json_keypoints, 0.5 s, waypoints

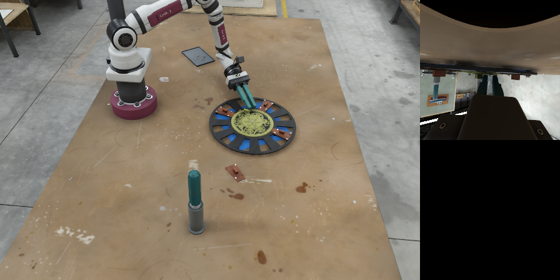R 440 14 787, 47 -80 -37, 87 50 3, 10. Camera 385 -996 1563, -7 72 -69, 100 10 0
{"arm": {"points": [382.6, 109.8, 831.1, 426.5, 6.3, 786.6, 452.7, 21.4, 787.4]}}

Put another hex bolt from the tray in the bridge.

{"arm": {"points": [382.7, 109.8, 839.1, 426.6, 6.3, 794.6, 452.7, 21.4, 795.5]}}
